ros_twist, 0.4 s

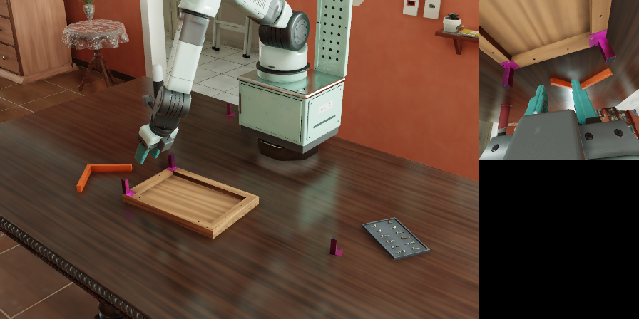R 462 -139 105, -1 -55 -83, 100 -4 1, 40. Camera 1365 983 815, -67 -58 -46, -65 76 0

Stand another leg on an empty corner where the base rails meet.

twist: {linear: {x: -0.209, y: -0.071, z: 0.028}, angular: {x: 0.52, y: -0.05, z: -0.34}}
gripper: {position: 0.040}
